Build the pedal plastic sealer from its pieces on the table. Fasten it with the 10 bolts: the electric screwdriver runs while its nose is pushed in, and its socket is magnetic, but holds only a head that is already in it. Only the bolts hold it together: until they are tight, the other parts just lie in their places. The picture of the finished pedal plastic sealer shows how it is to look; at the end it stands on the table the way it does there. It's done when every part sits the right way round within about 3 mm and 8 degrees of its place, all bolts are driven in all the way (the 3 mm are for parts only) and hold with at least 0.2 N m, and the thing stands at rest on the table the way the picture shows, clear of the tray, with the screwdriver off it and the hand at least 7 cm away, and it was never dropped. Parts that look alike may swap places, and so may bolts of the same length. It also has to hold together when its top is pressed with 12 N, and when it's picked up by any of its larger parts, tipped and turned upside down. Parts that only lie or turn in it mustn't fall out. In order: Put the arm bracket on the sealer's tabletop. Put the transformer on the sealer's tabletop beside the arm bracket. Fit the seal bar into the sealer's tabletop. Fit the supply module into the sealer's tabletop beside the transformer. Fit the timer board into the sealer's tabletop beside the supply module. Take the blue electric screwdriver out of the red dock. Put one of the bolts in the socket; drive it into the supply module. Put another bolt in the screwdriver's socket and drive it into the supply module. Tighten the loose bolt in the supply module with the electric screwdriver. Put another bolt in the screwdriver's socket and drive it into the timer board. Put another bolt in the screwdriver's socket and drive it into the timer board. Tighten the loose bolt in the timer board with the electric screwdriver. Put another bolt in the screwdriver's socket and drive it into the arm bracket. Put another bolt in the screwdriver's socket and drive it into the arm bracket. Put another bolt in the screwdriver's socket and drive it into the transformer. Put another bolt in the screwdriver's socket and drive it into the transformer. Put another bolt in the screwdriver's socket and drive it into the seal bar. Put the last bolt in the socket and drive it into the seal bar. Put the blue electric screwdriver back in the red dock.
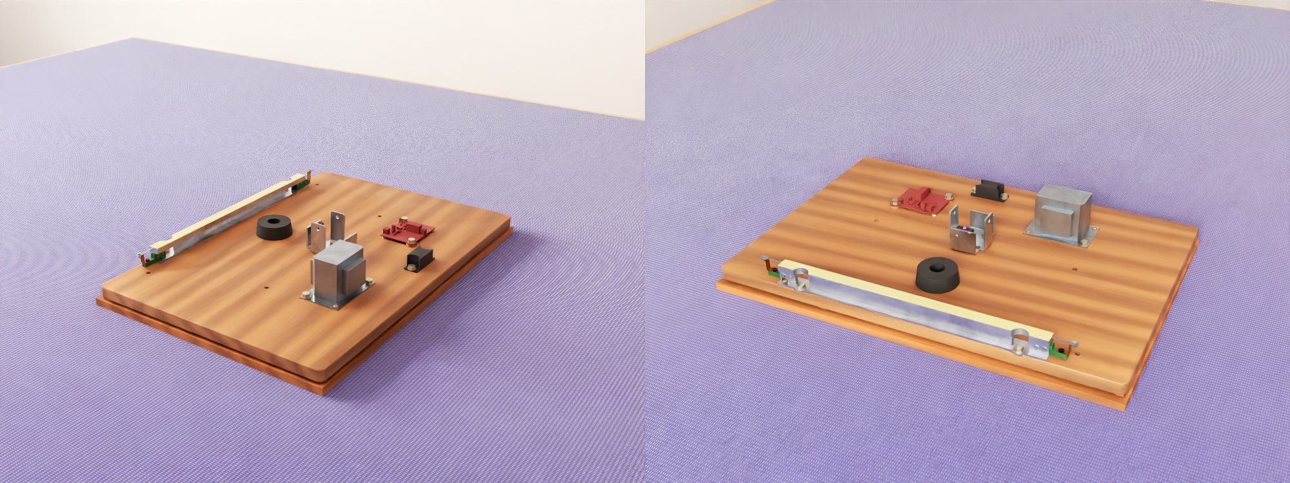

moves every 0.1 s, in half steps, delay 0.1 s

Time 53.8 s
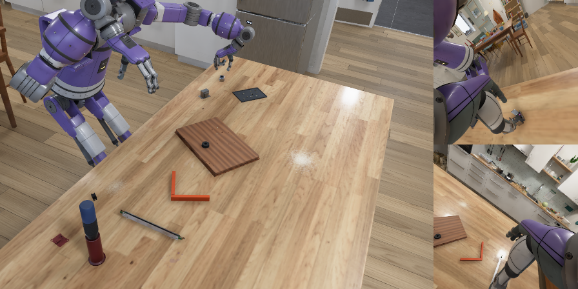C538 R452632493501600500591499458096t515488623i521606624m504606625r487607622e378636490 L523720697500600500600500499027t514483624i515424625m506457574r490460566e480655705

L501542497
L500534500
L500526500
L500516500
L500510500
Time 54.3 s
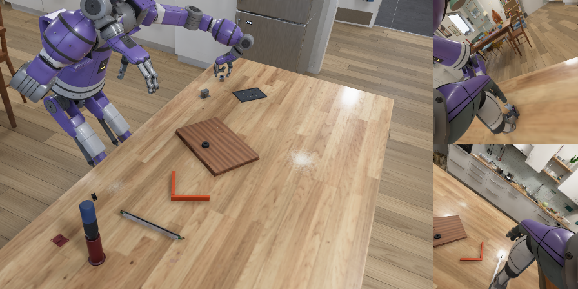C538 R452632493501600500591499458096t515488623i521606624m504606625r487607622e378636490 L523728697500600500600500499027t514483624i515424625m506457574r490460566e481659703

L500504500
L500502500
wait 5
Lt501496500i500503500
Lt501494500i500505500
hold
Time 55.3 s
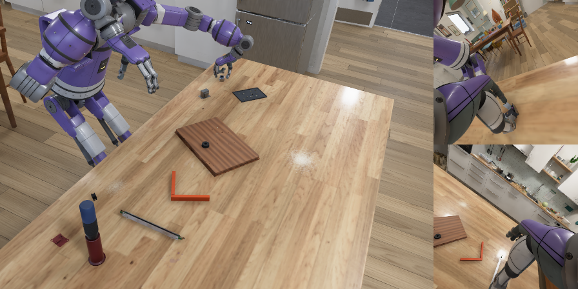C538 R452632493501600500591499458096t515488623i521606624m504606625r487607622e378636490 L523729697500600500600500498023t515480625i515426625m506457574r490460566e481659702

Lt500495500i500505500
Lt500496500i500505500
Lt500496500i500505500
Lt500495500i500505500
Lt500499500i500501500
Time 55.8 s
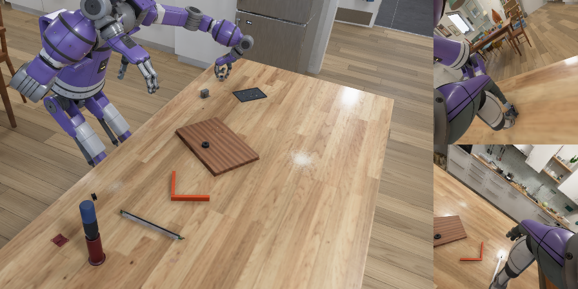C538 R452632493501600500591499458096t515488623i521606624m504606625r487607622e378636490 L523729697500600500600500499015t515475625i515432626m506457574r490460566e481659702

Lt500495499i500506499r500500499
Lt500490497i501510497m500500497r500500497
Lt501487496i502513496
Lm500500497r500500497
Lt501486497i502513497m500500497r500500497
Lm500500497
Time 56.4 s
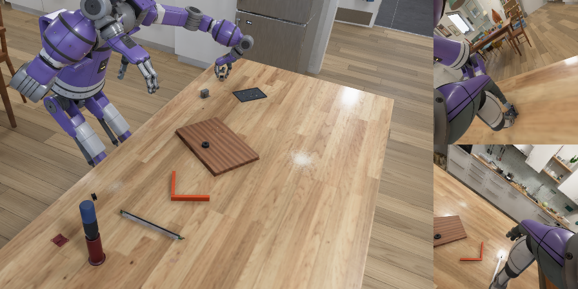C538 R452632493501600500591499458096t515488623i521606624m504606625r487607622e378636490 L523729697500600500600500499013t515474624i516434625m506457570r490460562e481659702

Lm500500497r500500497
Lm500500497r500499497
Lm500500497
Lm500500497r500499498
Lr500499498
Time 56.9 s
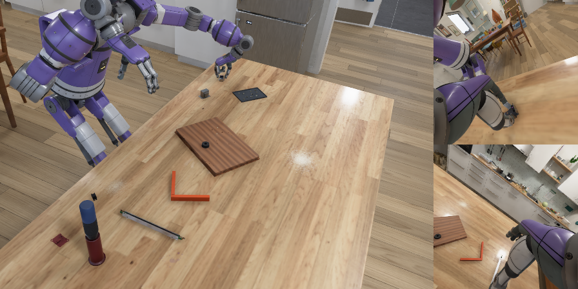C538 R452632493501600500591499458096t515488623i521606624m504606625r487607622e378636490 L523729697500600500600500499013t515473624i516433626m506457565r490459558e481659702

Lm500499498
Lr500499499
Lm500499499r500499499
Lm500499499r500499499
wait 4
L500498500
L500494500t502487497
L501482497
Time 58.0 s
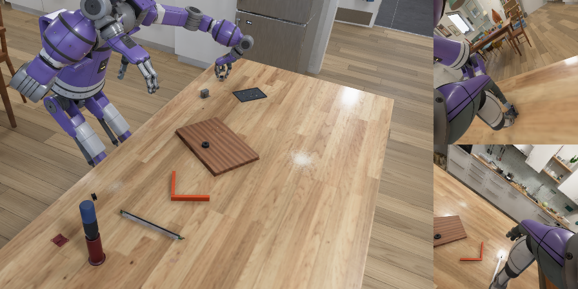C538 R452632493501600500591499458096t515488623i521606624m504606625r487607622e378636490 L523729697500600500600500498014t515473624i516433626m506455562r490457556e481659703

L499472494
L499458485500498500500
L498446474500496500500
L498444456500490500500
L497452441501482502500e504484500
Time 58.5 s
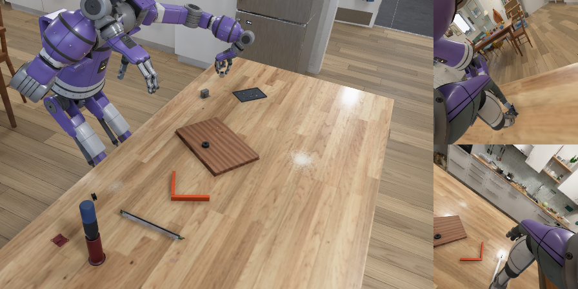C538 R452632493501600500591499458096t515488623i521606624m504606625r487607622e378636490 L523719692500600500600500500014t516473624i516433626m506455562r490457556e480655705

L498466422500470500500
L498482409498460501500
L497494398498452501500
L496498396498450501500
L496500392498448501500
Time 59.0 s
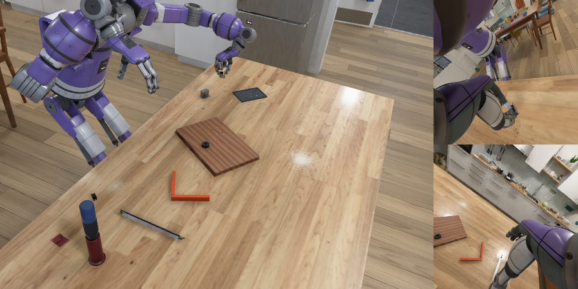C538 R452632493501600500591499458096t515488623i521606624m504606625r487607622e379636490 L522713670500600501595500532014t516473624i516433626m506455562r490457556e482655703

L496498387498446501500
L495500390500446500500e504506491
L495500386497446499500
L495500390497446499500
L493502389497446499500
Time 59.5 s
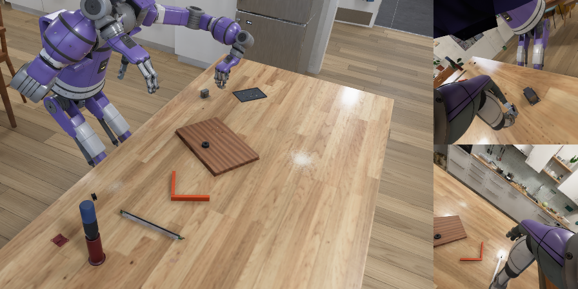C538 R452632493501600500591499458096t515488623i521606624m504606625r487607622e379636490 L521712642500600501570499572014t516473624i516433626m506455562r490457556e483658699

L495502393497446499500
L494502395497448499500t500487497e509506482
L495502394499448498500
L499504393499446498500
L499506393497446499500t501487497
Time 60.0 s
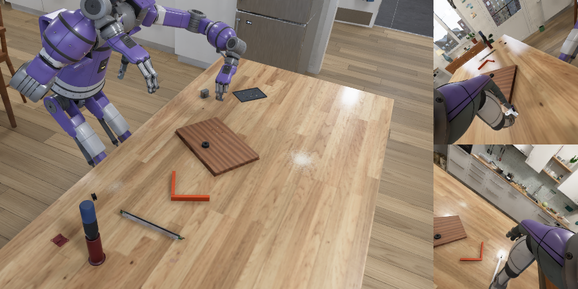C538 R452632493501600500591499458096t515488623i521606624m504606625r487607622e378636490 L519712614500600501530499596014t515473624i516433626m506455562r490457556e486660694

L500504390497446499500
L500502390499446498500
L499500393499446498500
L496500392499446498500e525508426
L496498392498448496500
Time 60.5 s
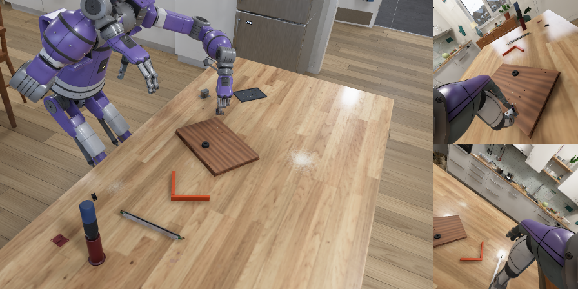C538 R452632493501600500591499458096t515488623i521606624m504606625r487607622e378636490 L518713587499600501482499598014t515473624i516433626m506455562r490457556e492664678

L495502394500452496500t502487497
L498506400501458497500
L500516412499468498500
L500524430499478498500
L500530457501488497500
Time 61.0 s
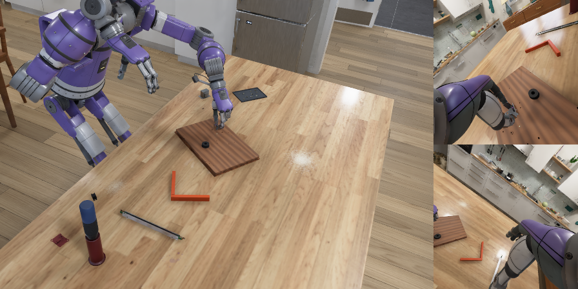C538 R452632493501600500591499458096t515488623i521606624m504606625r487607622e378636490 L517715562499600500448499585014t516473624i516433626m506455562r490457556e494668656

L501530475
L501526488
L500518496
L499510498
hold
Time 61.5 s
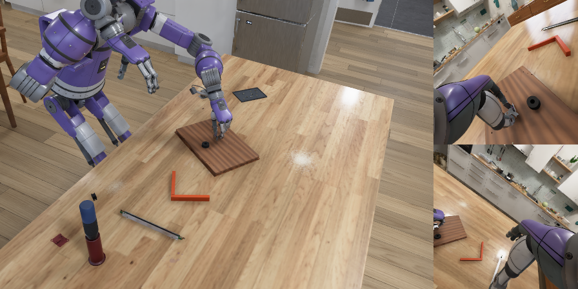C538 R452632493501600500591499458096t515488623i521606624m504606625r487607622e378636490 L517721557500600501445499584014t516473624i516433626m506455562r490457556e492671652

Lt501487497
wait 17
Lt500487497
hold
hold
Lt501487497
